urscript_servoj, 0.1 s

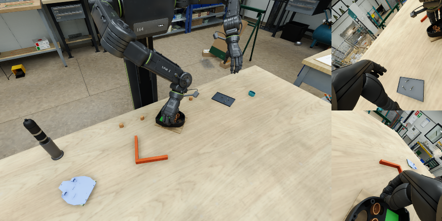R joints 86 10 -128 85 65 -81 149, 516 -102 50, 1 0 -100, 48 -88 1, 0, tips 9 40 101, 18 38 103, 4 48 106, -10 54 103, -23 41 92. L joints 95 85 -114 129 55 -43 38, 431 291 182, 0 0 -100, -94 34 0, 81, tips 13 10 103, 18 -89 104, 3 -90 105, -11 -90 102, -24 -88 86. Torso joints 749. Base. Camera 945 -371 617, -63 34 -70, 49 87 -1
servoj([1.5009, 0.1661, -2.2369, 1.4774, 1.1275, -1.4188, 2.6007]) # right
rq_move(255) # right
set_thumb([0.009, 0.040, 0.101]) # right
set_index([0.018, 0.038, 0.103]) # right
set_middle([0.004, 0.048, 0.106]) # right
set_ring([-0.010, 0.054, 0.103]) # right
set_little([-0.023, 0.041, 0.092]) # right
servoj([1.6514, 1.4810, -1.9873, 2.2478, 0.9614, -0.7436, 0.6636]) # left
rq_move(0) # left
set_thumb([0.013, 0.010, 0.103]) # left
set_index([0.018, -0.089, 0.104]) # left
set_middle([0.003, -0.090, 0.105]) # left
set_ring([-0.011, -0.090, 0.102]) # left
set_little([-0.024, -0.088, 0.086]) # left
set_torso([0.749])
set_base([0.000, 0.000, 0.0000])

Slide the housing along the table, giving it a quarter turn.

servoj([1.4910, 0.1564, -2.2501, 1.4620, 1.1645, -1.4192, 2.6407]) # right
set_thumb([0.017, 0.061, 0.089]) # right
set_index([0.016, 0.029, 0.097]) # right
set_middle([0.004, 0.037, 0.101]) # right
set_ring([-0.010, 0.048, 0.101]) # right
set_little([-0.023, 0.042, 0.092]) # right
servoj([1.6509, 1.4798, -1.9876, 2.2485, 0.9587, -0.7442, 0.6665]) # left
set_base([0.000, 0.000, -0.0001])
